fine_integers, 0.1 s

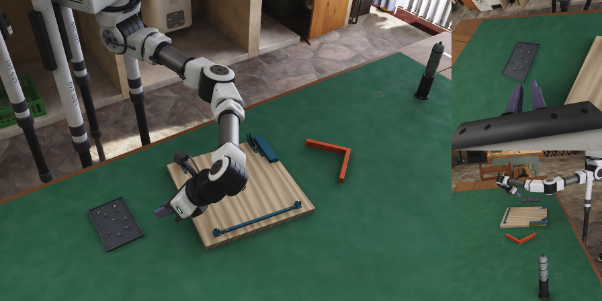R 632 -402 88, -70 -15 -70, -5 99 -16, 17. Base. Camera 1080 -940 896, -34 66 -67, 89 46 0
63216,-40216,8766,-224,-23600,2163,1698,0,0,0

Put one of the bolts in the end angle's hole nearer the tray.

60553,-41305,8474,1432,-21536,1689,1698,-1,-1,0
